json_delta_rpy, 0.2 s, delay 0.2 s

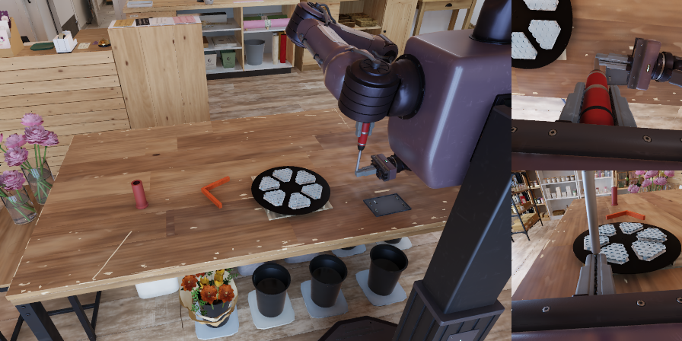R 451 -16 879, 0 99 -14, 100 0 0, 1. L 453 -5 1052, -1 -1 -100, 0 -100 1, 29. Base. Camera -520 563 1644, 80 -16 -58, -20 -98 -1

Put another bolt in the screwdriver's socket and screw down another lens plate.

{"right": {"position": {"x": 0.0, "y": -0.2, "z": 0.5}, "grip": 0.00}, "left": {"position": {"x": 0.6, "y": 0.0, "z": 4.4}, "grip": 0.00}}
